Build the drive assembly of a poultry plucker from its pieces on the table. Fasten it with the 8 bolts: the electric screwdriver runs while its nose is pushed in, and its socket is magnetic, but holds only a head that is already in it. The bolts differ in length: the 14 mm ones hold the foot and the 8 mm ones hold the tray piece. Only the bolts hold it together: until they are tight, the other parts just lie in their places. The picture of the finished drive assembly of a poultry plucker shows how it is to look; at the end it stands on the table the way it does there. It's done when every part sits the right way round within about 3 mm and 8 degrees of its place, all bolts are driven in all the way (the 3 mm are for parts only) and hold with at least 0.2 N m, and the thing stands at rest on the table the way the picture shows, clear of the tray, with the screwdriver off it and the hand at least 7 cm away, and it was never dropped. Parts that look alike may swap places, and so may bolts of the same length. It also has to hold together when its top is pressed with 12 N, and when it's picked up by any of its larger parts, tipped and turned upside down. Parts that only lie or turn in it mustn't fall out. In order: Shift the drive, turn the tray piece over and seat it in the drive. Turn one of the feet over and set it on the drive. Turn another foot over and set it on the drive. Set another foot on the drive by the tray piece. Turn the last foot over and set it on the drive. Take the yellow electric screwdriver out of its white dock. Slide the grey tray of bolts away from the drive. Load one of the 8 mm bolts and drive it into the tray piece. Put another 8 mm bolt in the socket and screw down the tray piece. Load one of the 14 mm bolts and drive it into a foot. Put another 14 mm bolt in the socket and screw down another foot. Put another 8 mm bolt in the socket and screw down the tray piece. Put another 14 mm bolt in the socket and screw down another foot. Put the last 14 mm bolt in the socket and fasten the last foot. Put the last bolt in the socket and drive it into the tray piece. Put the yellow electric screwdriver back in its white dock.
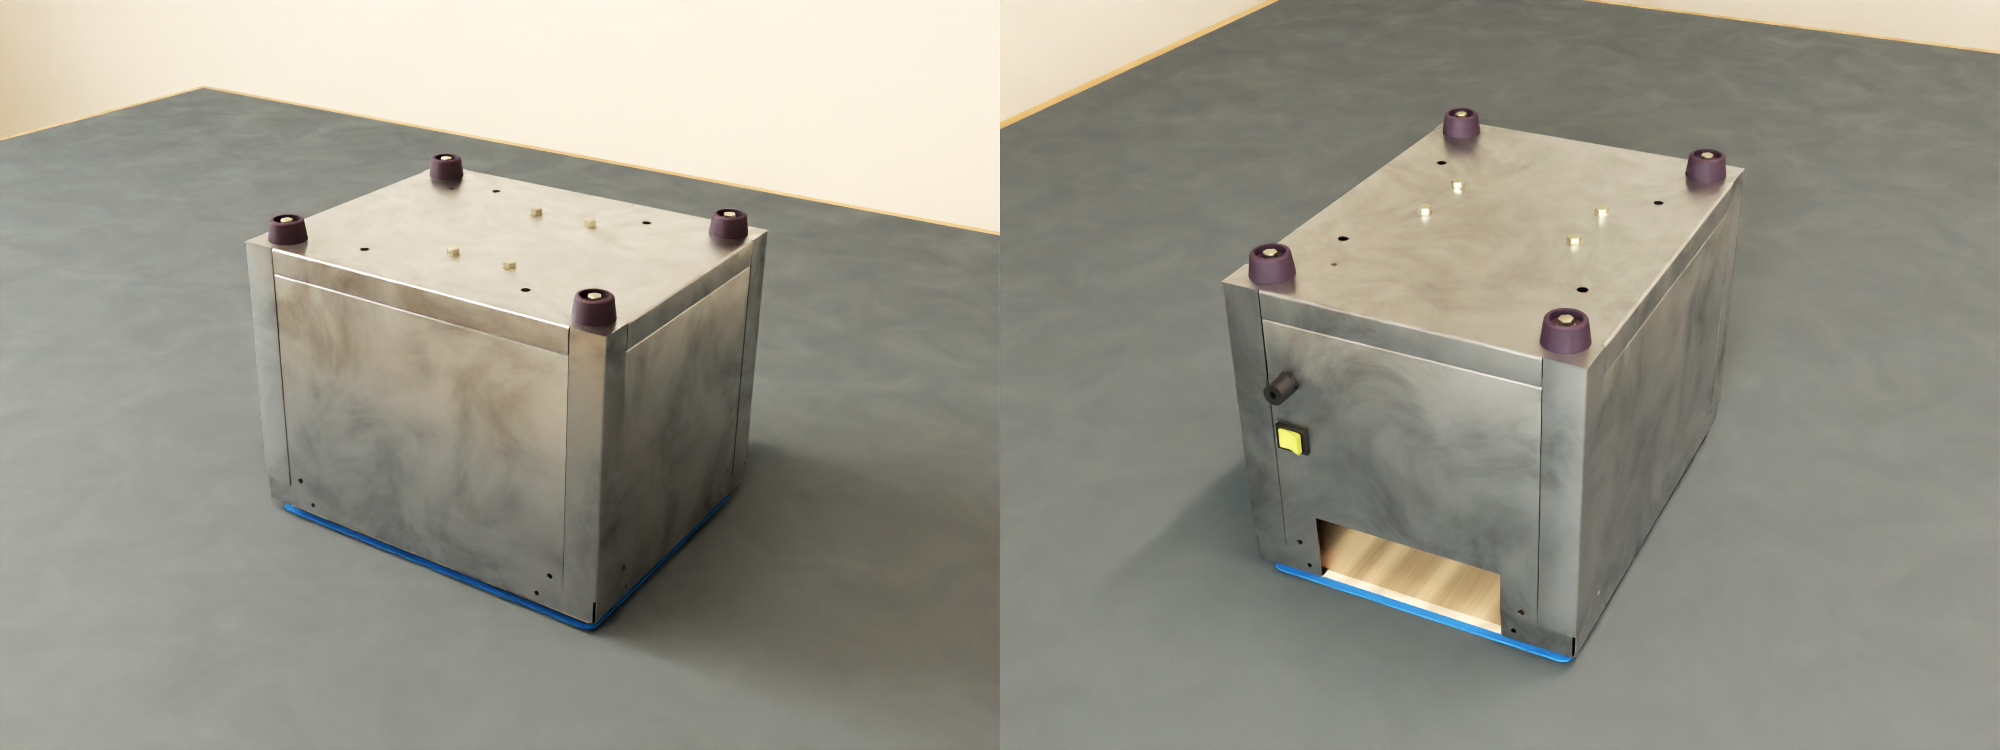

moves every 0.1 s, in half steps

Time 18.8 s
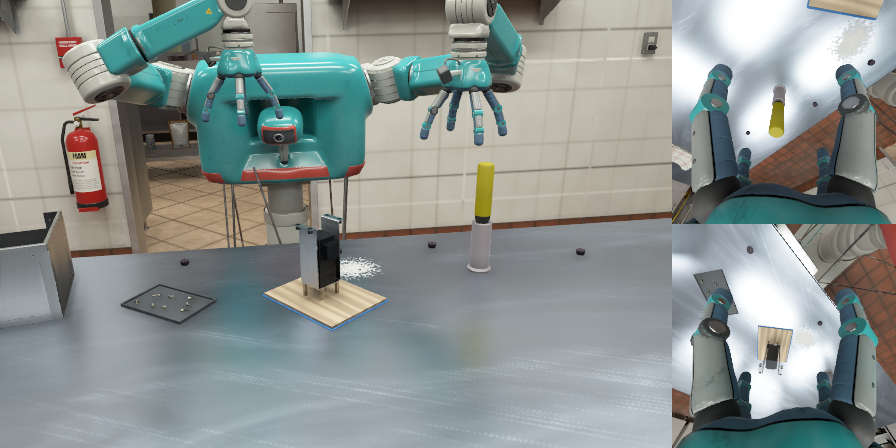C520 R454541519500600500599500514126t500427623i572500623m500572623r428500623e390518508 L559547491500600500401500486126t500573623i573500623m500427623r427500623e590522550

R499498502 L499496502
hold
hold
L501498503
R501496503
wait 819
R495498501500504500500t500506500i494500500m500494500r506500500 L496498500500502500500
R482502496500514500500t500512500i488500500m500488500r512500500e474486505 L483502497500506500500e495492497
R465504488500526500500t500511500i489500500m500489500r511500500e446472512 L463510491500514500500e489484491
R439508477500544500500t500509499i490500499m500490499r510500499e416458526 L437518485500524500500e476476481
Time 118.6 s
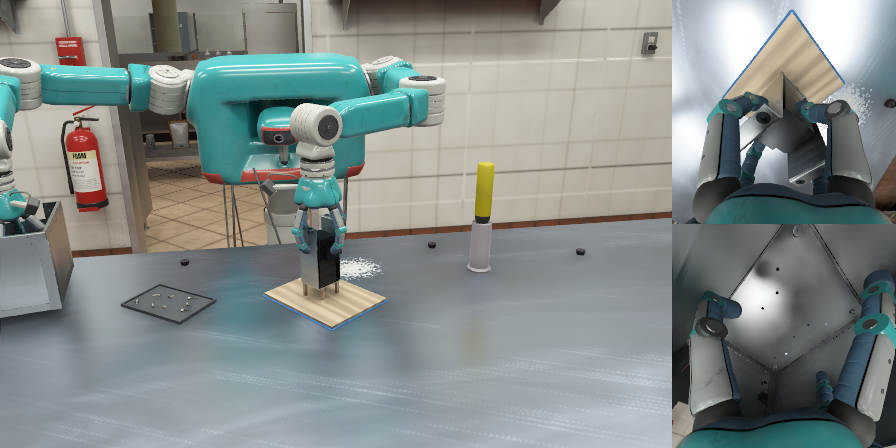C520 R351597476500600500406500466119t500439617i592500612m500571623r406500610e331525543 L493593475500600501429499570048t500525622i531500623m500464622r468500622e544536527

Rt500441449i530500446m500550434r473500448
Rt500442449i530500446m500550434r473500448
Rt500442449i530500446m500550434r473500448
Rt500442449i530500446m500550434r473500448 L501492503
Rt500441449i530500446m500550434r473500448
Rt500441449i530500446m500550434r473500448 L499484502
Rt500441449i530500446m500550434r473500448 L500472500
Rt500442449i530500446m500550434r473500448 L500464500
Rt500442449i530500446m500550434r473500448 L501460503
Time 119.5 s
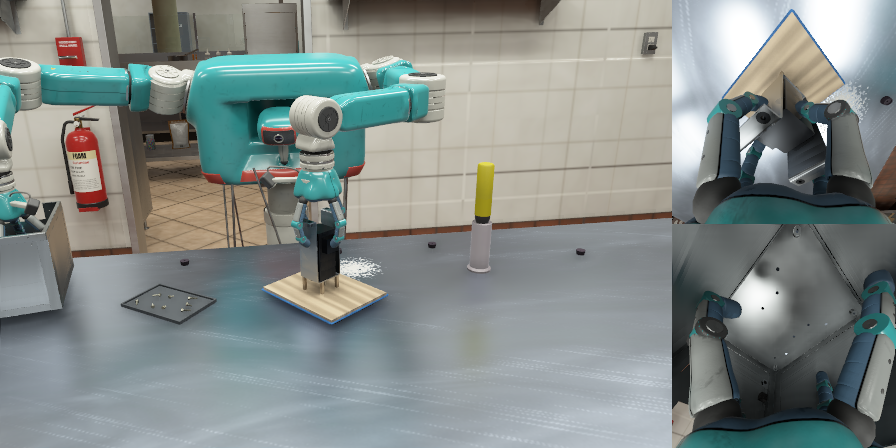C520 R351597476500600500406500466119t500439617i592500612m500571623r406500610e331525543 L493589475500600501429499570048t500525622i531500623m500464623r468500622e544534526

Rt500442449i530500446m500550434r473500448 L500468504
Rt500441449i530500446m500550434r473500448
R501492503t500441449i530500446m500550434r473500448
Rt500441449i530500446m500550434r473500448
Rt500442449i530500446m500550434r473500448
Rt500442449i530500446m500550434r473500448
Rt500442449i530500446m500550434r473500448
Rt500441449i530500446m500550434r473500448
Rt500441449i530500446m500550434r473500448
Rt500441449i530500446m500550434r473500448
Rt500442449i530500446m500550434r473500448
Rt500442449i530500446m500550434r473500448
Rt500442449i530500446m500550434r473500448
Rt500441449i530500446m500550434r473500448
Rt500441449i530500446m500550434r473500448 Lm499542479
Rt500441449i530500446m500550434r473500448 Lm499542479
Rt500442449i530500446m500550434r473500448 Li460499476m499542479r540499477
Rt500442449i530500446m500550434r473500448 Li460499476m499542479r540499477
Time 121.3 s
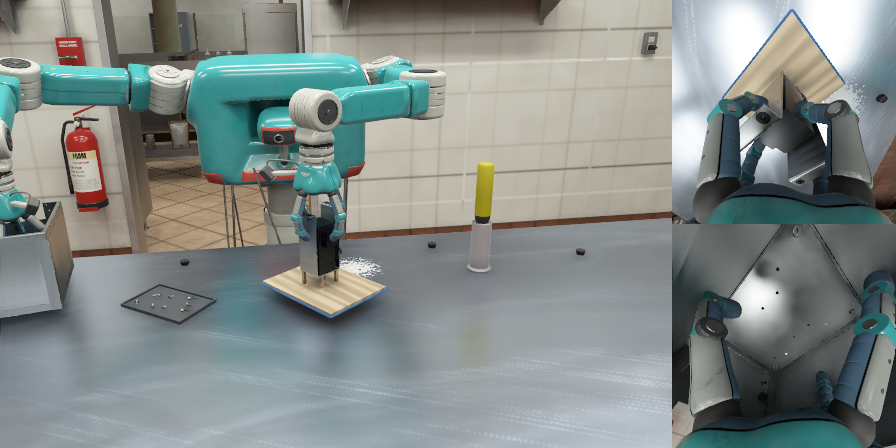C520 R351597475500600500406500466119t500439617i592500612m500571623r406500610e331525543 L493587475500600501429499570048t500525622i531500623m500464622r468500622e544533526

Rt500442449i530500446m500550434r473500448 Li460499476m499542479r540499477
Rt500441449i530500446m500550434r473500448 Li460499476m499542479r540499477
Rt500441449i530500446m500550434r473500448 Li460499476m499542479r540499477
Rt500441449i530500446m500550434r473500448 Li460499476m499542479r540499477
Rt500442449i530500446m500550434r473500448 Li460499476m499542479r540499477
Rt500442449i530500446m500550434r473500448 Li460499476m499542479r540499477
Rt500442449i530500446m500550434r473500448 Li460499476m499542479r540499477
Rt500441449i530500446m500550434r473500448 Li460499476m499542479r540499477
Rt500441449i530500446m500550434r473500448 Li460499476m499542479r540499477
Rt500441449i530500446m500550434r473500448 Li460499476m499542479r540499477
Rt500442449i530500446m500550434r473500448 Li460499476m499542479r540499477
Rt500442449i530500446m500550434r473500448 Li460499476m499542479r540499477
Rt500442449i530500446m500550434r473500448 Li460499477m499542479r540499477
Rt500441449i530500446m500550434r473500448 Li460499477m499542479r540499477
Rt500441449i530500446m500550434r473500448 Li460499477m499542479r540499477
Rt500441449i530500446m500550434r473500448 Li460499477m499542479r540499477
Rt500442449i530500446m500550434r473500448 Lt500473484i460499477m499542479r540499477
Rt500442449i530500446m500550434r473500448 Li460499477m499542479r540499477
Rt500442449i530500446m500550434r473500448 Li460499477m499542479r540499477
Rt500441449i530500446m500550434r473500448 Li460499477m499542479r540499477
Rt500441449i530500446m500550434r473500448 Li460499477m499542479r540499477
Rt500441449i530500446m500550434r473500448 Li460499477m499542479r540499477
Rt500442449i530500446m500550434r473500448 Li460499477m499542479r540499477
Rt500442449i530500446m500550434r473500448 Li460499477m499542479r540499477
Rt500442449i530500446m500550434r473500448 Li460499477m499542479r540499477
Rt500441449i530500446m500550434r473500448 Li460499477m499542479r540499477
Rt500441449i530500446m500550434r473500448 Li460499477m499542479r540499477
Rt500441449i530500446m500550434r473500448 Li460499477m499542479r540499477
Rt500442449i530500446m500550434r473500448 Li460499477m499542479r540499477
Rt500442449i530500446m500550434r473500448 Li460499477m499542479r540499477
Rt500442449i530500446m500550434r473500448 Li460499477m499542479r540499477
Rt500441449i530500446m500550434r473500448 Li460499477m499542479r540499477
Rt500441449i530500446m500550434r473500448 Li460499477m499542479r540499477
Rt500441449i530500446m500550434r473500448 Li460499477m499542479r540499477
Rt500442449i530500446m500550434r473500448 Li460499477m499542479r540499477
Rt500442449i530500446m500550434r473500448 Li460499477m499542479r540499477
Rt500442449i530500446m500550434r473500448 Li460499477m499542479r540499477
Rt500441449i530500446m500550434r473500448 Li460499477m499542479r540499477
Rt500441449i530500446m500550434r473500448 Li460499477m499542479r540499477
Rt500441449i530500446m500550434r473500448 Li460499477m499542479r540499477
Rt500442449i530500446m500550434r473500448 Li460499477m499542479r540499477
Rt500442449i530500446m500550434r473500448 Li460499477m499542479r540499477
Rt500442449i530500446m500550434r473500448 Li460499477m499542479r540499477
Rt500441449i530500446m500550434r473500448 Li460499477m499542479r540499477
Rt500441449i530500446m500550434r473500448 Li460499477m499542479r540499477
Rt500441449i530500446m500550434r473500448 Li460499477m499542479r540499477
Rt500442449i530500446m500550434r473500448 Li460499477m499542479r540499477
Rt500442449i530500446m500550434r473500448 Li460499477m499542479r540499477
Rt500442449i530500446m500550434r473500448 Li460499477m499542479r540499477
Rt500441449i530500446m500550434r473500448 Li460499477m499542479r540499477
Rt500441449i530500446m500550434r473500448 Li460499476m499542479r540499476
Rt500441449i530500446m500550434r473500448 Li460499476m499542479r540499476
R502490504t500442449i530500446m500550434r473500448 L499492506498502499500i460498477m499542479r540499477
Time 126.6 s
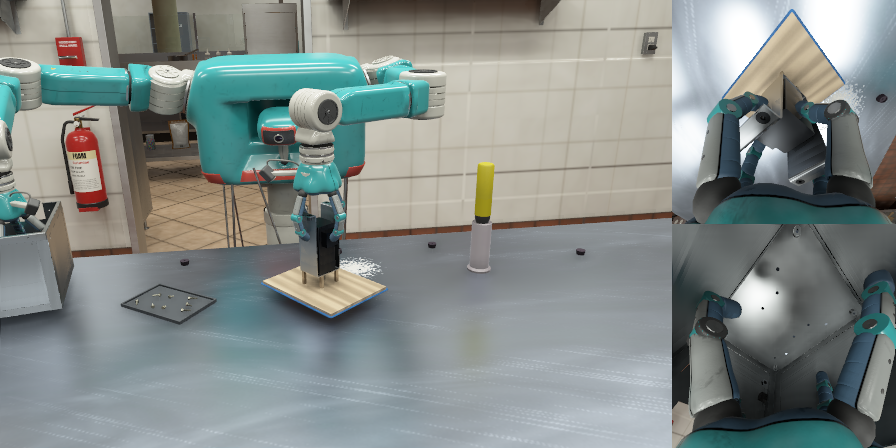C520 R351597475500600500406500466119t500439617i592500612m500571623r406500610e331525543 L493587475500600501429499570048t500525622i531500623m500464623r468500622e544533526

R510482504t500442449i530500446m500550434r473500448 L492492514498506499500i460498477m499542479r540498477
R518470504t500442449i530500446m500550434r473500448 L482492522500510500500i460498476m499542479r540498476
R532454505t500441449i530500446m500550434r473500448 L466490536500520500500i460498476m499542479r540498476
R545442507t500441449i530500446m500550434r473500448 L453488546499528502500i460498476m498542479r540498476
R556434508t500441449i530500446m500551434r473500448 L443488554499530502500i460498477m498542480r540498477
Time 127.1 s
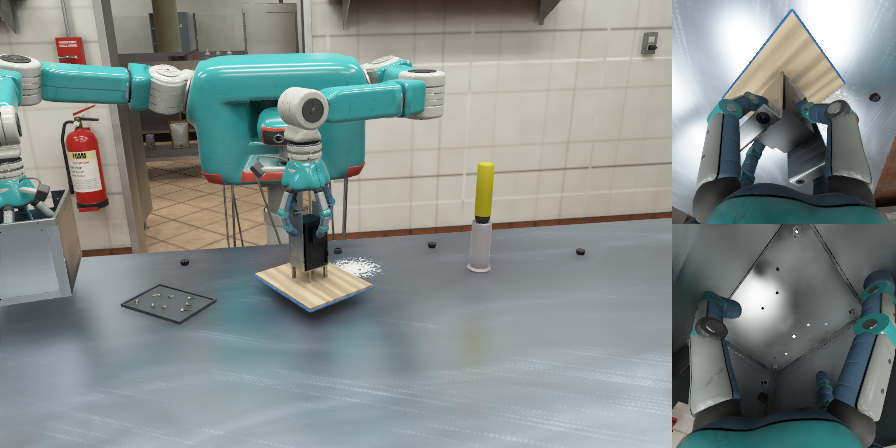C520 R358589476500600500406500466119t500439617i592500612m500571623r406500610e332522542 L486586482500600500439500580048t500525622i531500623m500464623r468500622e544533526

R560432509t500442449i530500446m500551434r473500448 L442490556500532500500i460498477m498542480r540498477
R560432509t500442449i530500446m500551434r473500448 L442492556498532499500i460498477m498542479r540498477
R560434509t500442449i530500446m500551434r473500448 L446496549498530499500i460498477m498542479r540498477
R563436508t500442449i530500446m500551434r473500448 L460502539500522500500i460498477m498542479r540498477
R568440508t500442449i530500446m500551434r473500448 L473510528500514500500i460498477m498542479r540498477
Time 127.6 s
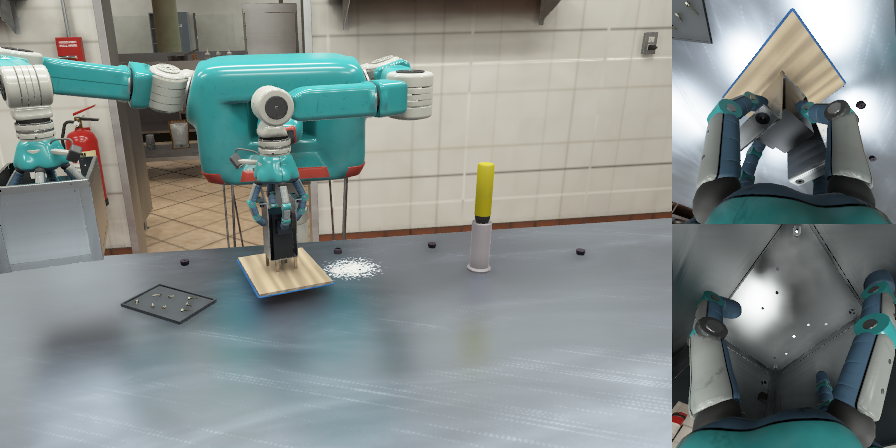C520 R373575477500600500406500466119t500439617i592500612m500571623r406500610e335518538 L472587494500600500462500592048t500525622i531500623m500464623r468500622e538533526

R574444510t500442449i530500446m500551434r473500448e528480473 L488516516i460498477m498542479r540498477
R575448511t500441450i530500446m500551434r473500448 L498518508500502500500i460498477m498542479r540498477
R571450511t500441450i530500446m500551434r473500448 L503512502i460498477m498542479r540498477
R564454511t500442449i530500446m500551434r473500448 L502508501i460498477m498542479r540498477
R549462509t500442449i530500446m500551434r473500448 L501502503i460498477m498542479r540498477
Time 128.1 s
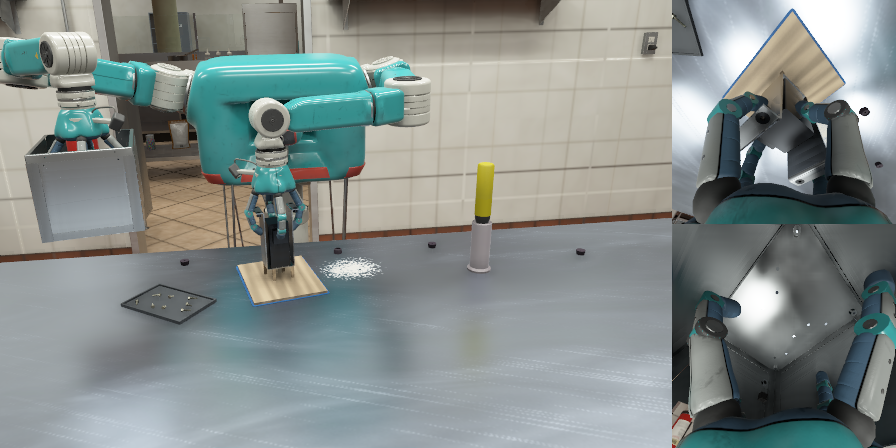C520 R392562479500600500406500466120t500438617i592500612m500571623r406500610e343514531 L470593496500600500466500594048t500525622i531500623m500463623r468500622e537536526

R534472506t500442449i530500446m500551434r473500448 L501500503i460498477m498542479r540498477
R516484505t500442449i530500446m500551434r473500448 Li460498477m498542479r540498477
R505490503t500442449i530500446m500551434r473500448 Li460498477m498542479r540498477
Rt500442449i530500446m500551434r473500448 Li460498477m498542479r540498477
Rt500442449i530500446m500551434r473500448 Li460498477m498542479r540498477
Rt500442449i530500446m500551434r473500448 Li460498477m498542479r540498477
Rt500442449i530500446m500551434r473500448 Li460498477m498542479r540498477
Rt500442449i530500446m500551434r473500448 Li460498477m498542479r540498477
Rt500442449i530500446m500551434r473500448 Li460498477m498542479r540498477
Rt500442449i530500446m500551434r473500448 Li460498477m498542479r540498477
Rt500442449i530500446m500551434r473500448 Li460498477m498542479r540498477
Rt500442450i530500446m500551434r473500448 Li460498477m498542479r540498477
Rt500442450i530500446m500551434r473500448 Li460498477m498542479r540498477
Rt500442449i530500446m500551434r473500448 Li460498477m498542479r540498477
Rt500442449i530500446m500551434r473500448 Li460498477m498542479r540498477
Rt500442449i530500446m500551434r473500448 Li460498477m498542479r540498477
Rt500442449i530500446m500551434r473500448 Li460498477m498542479r540498477
Rt500442449i530500446m500551434r473500448 Li460498477m498542479r540498477
Rt500442449i530500446m500551434r473500448 Li460498477m498542479r540498477
Rt500442449i530500446m500551434r473500448 Li460498477m498542479r540498477
Rt500442449i530500446m500551434r473500448 Li460498477m498542479r540498477
Rt500442449i530500446m500551434r473500448 Li460498477m498542478r540498476
Rt500442450i530500446m500551434r473500448 Li460498477m498542478r540498476
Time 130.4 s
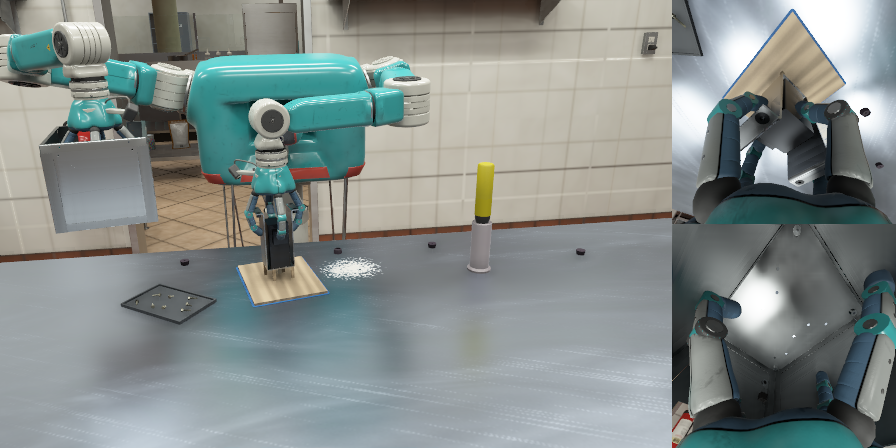C520 R398558480500600500406500466119t500439617i592500612m500571623r406500610e346513529 L470593496500600500466500594048t500525622i531500623m500463623r468500622e537536526

Rt500442450i530500446m500551434r473500448 Li460498477m498542478r540498477
Rt500442449i530500446m500551434r473500448 Li460498477m498542478r540498477
Rt500442449i530500446m500551434r473500448 Li460498477m498542478r540498477
Rt500442449i530500446m500551434r473500448 Li460498477m498542478r540498477
Rt500442449i530500446m500551434r473500448 Li460498477m498542478r540498477
Rt500442449i530500446m500551434r473500448 Li460498477m498542478r540498477
Rt500442449i530500446m500551434r473500448 Li460498477m498542478r540498477
Rt500442449i530500446m500551434r473500448 Li460498477m498542478r540498477
Rt500442449i530500446m500551434r473500448 Li460497477m498542478r540498477
Rt500442450i530500446m500551434r473500448 Li460497477m498542478r540498477
Rt500442450i530500446m500551434r473500448 Li460497477m498542478r540498477
Rt500442449i530500446m500551434r473500448 Li460497477m498542478r540497477
Rt500442449i530500446m500551434r473500448 Li460497477m498542478r540497477
Rt500442449i530500446m500551434r473500448 Li460497477m498542478r540497477
Rt500442449i530500446m500551434r473500448 Li460497477m498542478r540497477
Rt500442449i530500446m500551434r473500448 Li460497477m498542478r540497477
Rt500442449i530500446m500551434r473500448 Li460497477m498542478r540497477
Rt500442449i530500446m500551434r473500448 Li460497477m498542478r540497477
Rt500442449i530500446m500551434r473500448 Li460497477m498542478r540497477
Rt500442449i530500446m500551434r473500448 Li460497478m498542478r540497477
Rt500442450i530500446m500551434r473500448 Li460497478m498542478r540497477
Rt500442450i530500446m500551434r473500448 Li460497478m498542478r540497477
Rt500442449i530500446m500551434r473500448 Li460497478m498542478r540497477
Rt500442449i530500446m500551434r473500448 Li460497478m498542478r540497477
Rt500442449i530500446m500551434r473500448 Li460497478m498542478r540497477
Rt500442449i530500446m500551434r473500448 Li460497478m498542478r540497477
Rt500442449i530500446m500551434r473500448 Li460497478m498542478r540497477
Rt500442449i530500446m500551434r473500448 Li460497478m498542478r540497477
Rt500442449i530500446m500551434r473500448 Li460497478m498542478r540497477
Rt500442449i530500446m500551434r473500448 Li460497478m498542478r540497477
Rt500442450i530500446m500551434r473500448 Li460497478m498542478r540497477
Rt500442450i530500446m500551434r473500448 Li460497478m498542478r540497477
Rt500442449i530500446m500551434r473500448 Li460497478m498542478r540497477
Rt500442449i530500446m500551434r473500448 Li460497478m498542478r540497477
Rt500442449i530500446m500551434r473500448 Li460497478m498542478r540497477
Rt500442449i530500446m500551434r473500448 Li460497478m498542478r540497477
Rt500442449i530500446m500551434r473500448 Li460497478m498542478r540497477
Rt500442449i530500446m500551434r473500448 Li460497478m498543478r540497477
Rt500442449i530500446m500551434r473500448 Li460497478m498543478r540497477
Rt500442449i530500446m500551434r473500448 Li460497478m498543478r540497477
Rt500442449i530500446m500551434r473500448 Li460497478m498543478r540497477
Rt500442450i530500446m500551434r473500448 Li460497478m498543478r540497477
Rt500442450i530500446m500551434r473500448 Li460497478m498543478r540497477
Rt500442449i530500446m500551434r473500448 Li460497478m498543478r540497477
Rt500442449i530500446m500551434r473500448 Li460497478m498543478r540497477
Rt500442449i530500446m500551434r473500448 Li460497478m498543478r540497477
Rt500442449i530500446m500551434r473500448 Li460497478m498543478r540497477
Rt500442449i530500446m500551434r473500448 Li460497478m498543478r540497477
Rt500442449i530500446m500551434r473500448 Li460497478m498543478r540497477
Rt500442449i530500446m500551434r473500448 Li460497478m498543478r540497477
Rt500442449i530500446m500551434r473500448 Li460497478m498543478r540497477
Rt500442450i530500446m500551434r473500448 Li460497478m498543478r540497477
Rt500442450i530500446m500551434r473500448 Li460497478m498543478r540497477
Rt500442449i530500446m500551434r473500448 Li461497478m498543478r540497477
Rt500442449i530500446m500551434r473500448 Li461497478m498543478r540497477
Rt500442449i530500446m500551434r473500448 Li461497478m498543478r540497477
Rt500442449i530500446m500551434r473500448 Li461497478m498543477r540497477
Rt500442449i530500446m500551434r473500448 Li461497478m498543477r540497477
Rt500442449i530500446m500551434r473500448 Li461497478m498543477r540497477
Rt500442449i530500446m500551434r473500448 Li461497478m498543477r540497477
Rt500442449i530500446m500551434r473500448 L501504503t500483492i474498490m499529490r527498489
Rt500442449i530500446m500551434r473500448 Lt500497499i495500499m500505499r505500499
Rt500442450i530500446m500551434r473500448 Lt500501500i501500500m500499500r499500500
Rt500442450i530500446m500551434r473500448 Lt500502500i502500500m500498500r498500500
Rt500442449i530500446m500551434r473500448 Lt500503500i503500500m500497500r497500500
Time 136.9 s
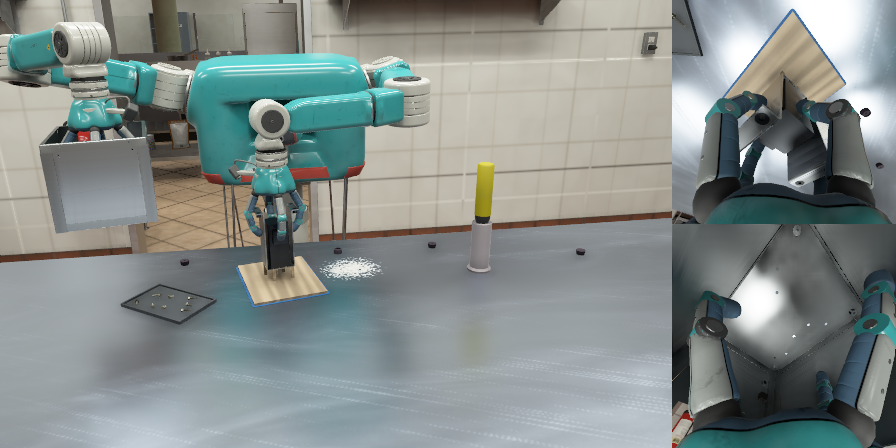C520 R398558480500600500406500466119t500439617i592500612m500571623r406500610e346513529 L470593496500600500466500594053t500527622i534500623m500461623r465500623e537537526

Rt500442449i530500446m500551434r473500448 Lt500509500i505500500m500495500r495500500
Rt500442449i530500446m500551434r473500448 Lt500519500i515500500m500486500r486500500
Rt500442449i530500446m500551434r473500448 Lt500525501i521500500m500479500r479500501
Rt500442449i530500446m500551434r473500448 Lt500525501i524500500m500476500r475500501
Rt500442449i530500446m500551434r473500448 L501496503t500518501m500485500r484500500
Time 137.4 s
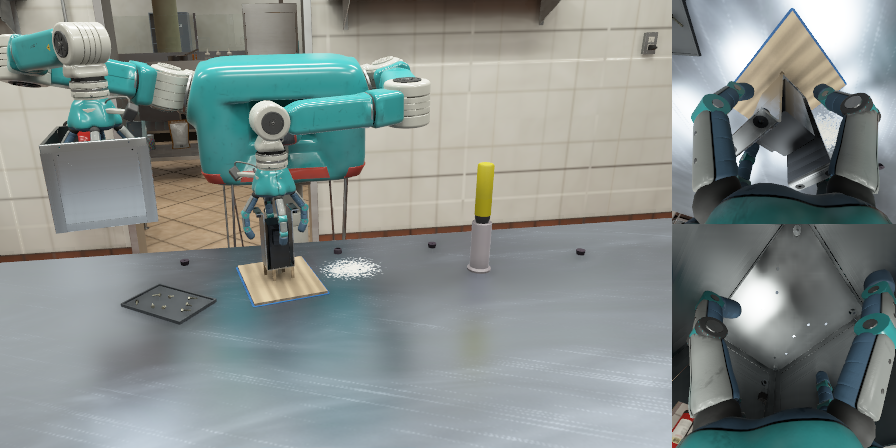C520 R398558480500600500406500466119t500439617i592500612m500571623r406500610e346513529 L470594496500600500466500594098t500553624i553500624m500442624r446500624e537537526

Rt500442449i530500446m500551434r473500448 Lt500510499m500495499
Rt500442449i530500446m500551434r473500448 Lt500504499m500501499
Rt500442450i530500446m500551434r473500448 Lm500502500
Rt500442450i530500446m500551434r473500448 Lr499500500
Rt500442449i530500446m500551434r473500448
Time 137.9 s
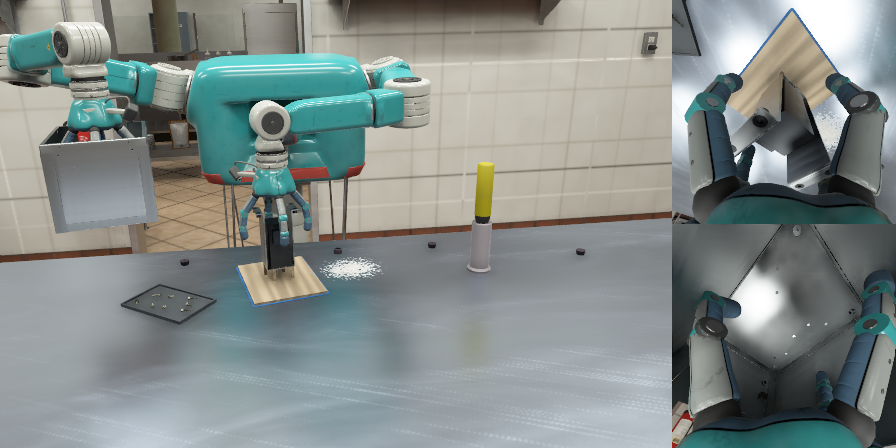C520 R398558480500600500406500466119t500439617i592500612m500571623r406500610e346513529 L470594497500600500466500594112t500562623i562500623m500437623r438500623e537537526

Rt500442449i530500446m500551434r473500448
Rt500442449i530500446m500551434r473500448
Rt500442449i530500446m500551434r473500448 L501494503
R504492505t500442449i530500446m500551434r473500448 L501486503
R516488508t500442449i530500446m500551434r473500448 L501470503
R535484512t500442449i530500446m500551434r473500448 L501454503
R560478518t500442449i530500446m500551434r473500448 L501438503
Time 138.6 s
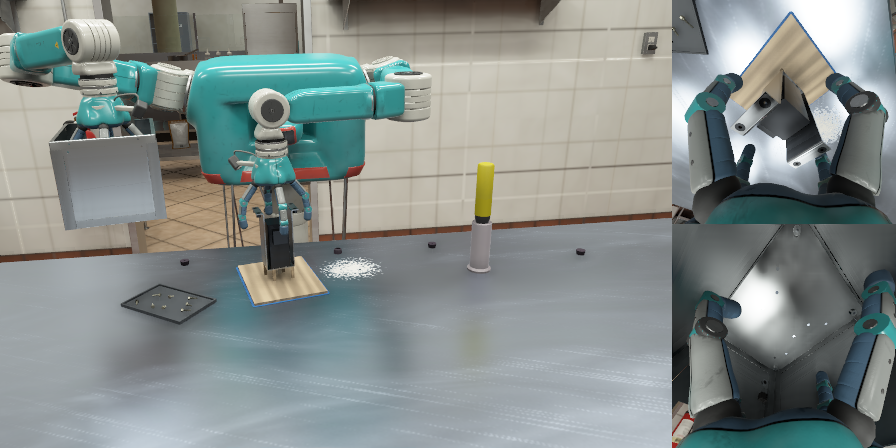C520 R403557481500600500406500466119t500439617i592500612m500571623r406500610e347512528 L471587497500600500466500594112t500562623i562500623m500437623r437500623e537534526

R576474521t500442449i530500446m500551434r473500448 L504430505500494504500t500493501i494500500m500506500r506500500
R584474521t500442450i530500446m500551434r473500448 L512434507498478515500i498500501m500502501r502500501
R588480521t500442450i530500446m500551434r473500448e558484467 L523444509495460527500t500488501i483500501m500517501r517500501
R588488521t500442449i530500446m500551434r473500448 L533460511497438540500t500478499i466500498m500534498r534500498
R589494524t500442449i530500446m500551434r473500448 L542472516501424552500t500468495i450500489m500550489r550500489
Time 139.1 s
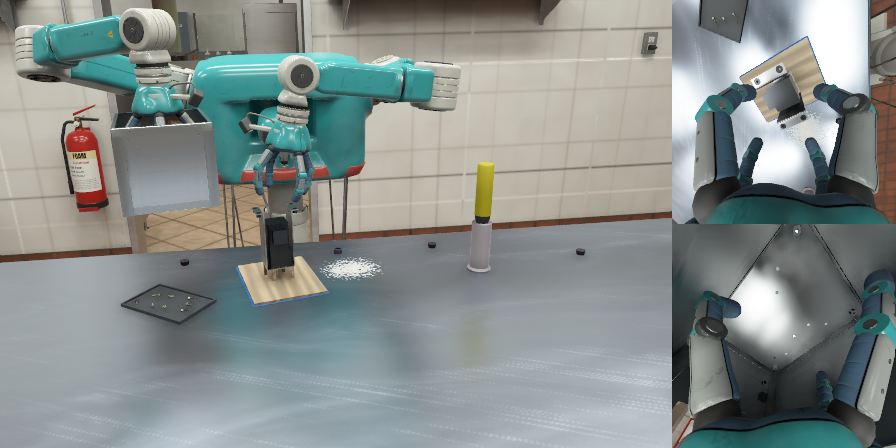C520 R424554485499600500406499466119t500439617i592500612m500571623r406500610e361510519 L474573498482598495441493580083t500549624i547500624m500453625r453500625e551529528

R589496526t500442449i530500446m500551434r473500448 L545478518507418561500t500469492i457500485m500543485r543500485
R589496526t500442449i530500446m500551434r473500448 L546478521516418566500t500514501i521500501m500480501r480500501
R589496526t500442449i530500446m500551434r473500448 L546480521524420568500t500525503i536500506
R587498527t500442449i530500446m500551434r473500448 L544482520532426571500m500463507
R585498526t500442449i530500446m500551434r473500448 L545486518538434575500
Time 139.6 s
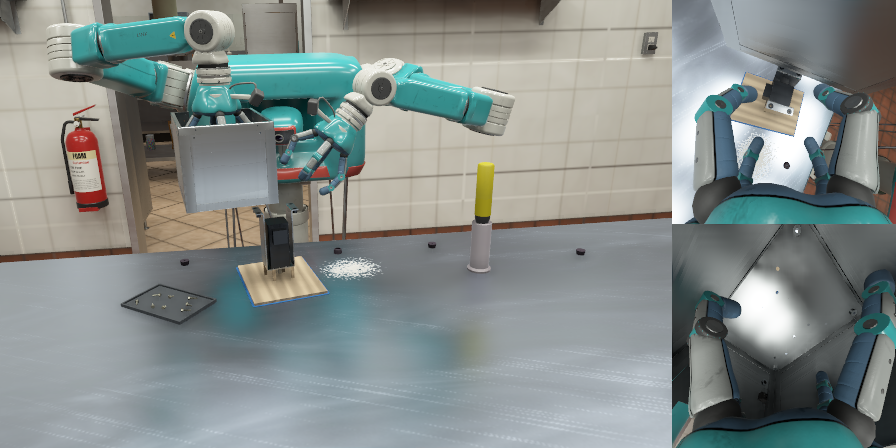C520 R450555492499600500406499466119t500439617i592500612m500571623r406500610e379509512 L487567502433571478426433510084t500550623i548500624m500452624r452500624e583545544

R580500523t500442449i530500446m500551434r473500448e572494490 L547492519545442577500
R575504520t500442449i530500446m500551434r473500448 L549496520551450578500
R565508516t500442449i530500446m500551434r473500448 L547498522556456581500
R553514513t500442449i530500446m500551434r473500448 L547500519559466583500
R536518510t500442449i530500446m500551434r473500448 L542500516558476578500
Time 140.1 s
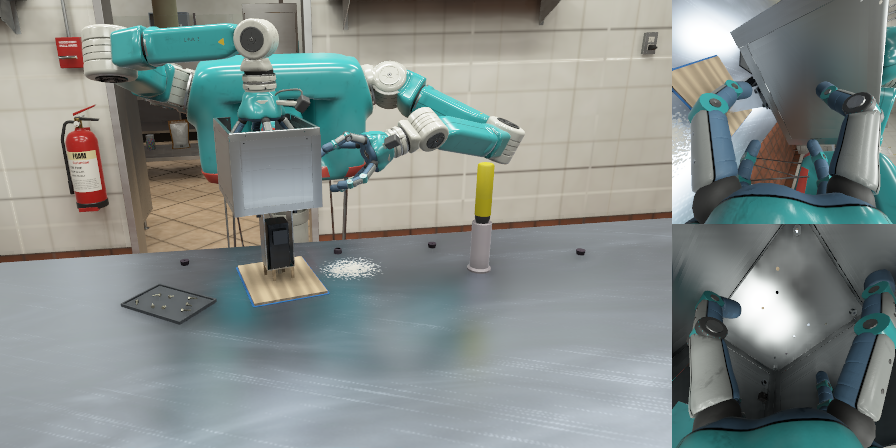C520 R467558496499600500406499466119t500439617i592500612m500571623r406500610e397510510 L499566506409529470489413452090t500552623i551500623m500448623r449500624e598566572

R519522507t500442449i530500446m500551434r473500448 L528500512552484569500
R507520504t500442449i530500446m500551434r473500448 L512498507539490555500
R500514504t500442449i530500446m500551434r473500448 L491498499522496532500
R498506503t500442449i530500446m500551434r473500448 L478498494509498515500
R499500502t500442449i530500446m500551434r473500448 L475498494504500505500
